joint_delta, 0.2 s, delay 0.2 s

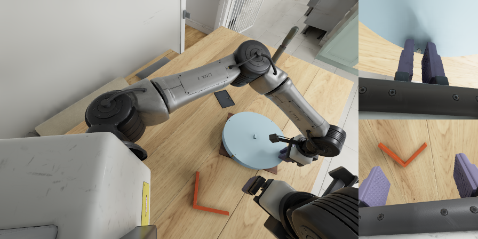R joints 92 13 -75 121 90 -99 67, 362 38 274, 13 11 -98, 64 -77 0, 94. L joints 93 28 -113 78 -83 69 10, 608 180 66, -1 0 -100, 61 79 0, 15. Torso joints 492. Base. Camera 165 66 624, 4 49 -87, 100 -8 0

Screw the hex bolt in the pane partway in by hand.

R495501495503493503501500 L502497486497510486973500 T506 B500500500
